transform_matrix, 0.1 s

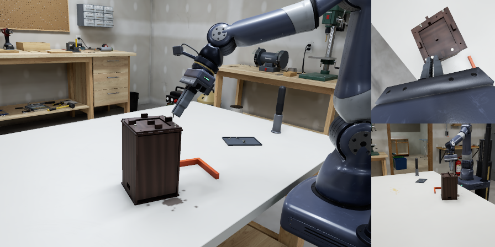R 422 303 234, 19 50 -85, 87 -48 -9, 6. Base. Camera -118 867 436, 64 -71 -29, -73 -68 6
matrix: 0.453 0.871 0.190 0.422 0.719 -0.483 0.499 0.303 0.527 -0.089 -0.845 0.234; gripper: 0.006
base: 0.000 0.000 0.000

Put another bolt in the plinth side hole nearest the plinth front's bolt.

matrix: 0.450 0.873 0.188 0.422 0.720 -0.480 0.501 0.303 0.528 -0.090 -0.844 0.234; gripper: 0.000
